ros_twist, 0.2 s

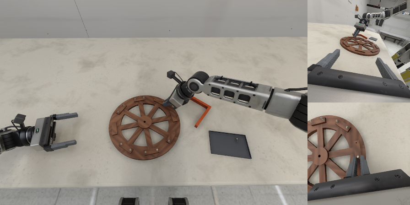R 503 -58 31, 23 45 -86, 88 -47 -1, 11. L 355 308 65, 27 -96 -11, -96 -27 0, 109. Base. Head 0 53. Camera 114 0 547, 60 0 -80, 0 -100 0

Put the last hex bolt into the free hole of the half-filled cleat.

right_twist: {linear: {x: -0.004, y: -0.002, z: 0.024}, angular: {x: 0.00, y: 0.00, z: 0.00}}
right_gripper: {position: 0.011}
left_twist: {linear: {x: 0.000, y: 0.000, z: 0.000}, angular: {x: 0.00, y: 0.00, z: 0.00}}
left_gripper: {position: 0.109}
cmd_vel: {linear: {x: 0.000, y: 0.000}, angular: {z: 0.00}}
head: {pan: 0.00, tilt: 0.00}
